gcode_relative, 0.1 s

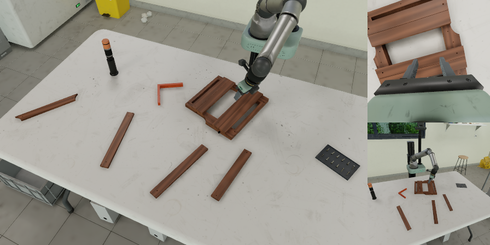R 636 59 842, -15 -30 -94, -89 46 -1, 56. Base. Camera 1636 258 1849, -57 -29 -77, -42 91 -3

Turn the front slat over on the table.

G91 G1 X6.6 Y-2.3 Z-0.3 A-0.9 B0.4 C4.0 S56.1
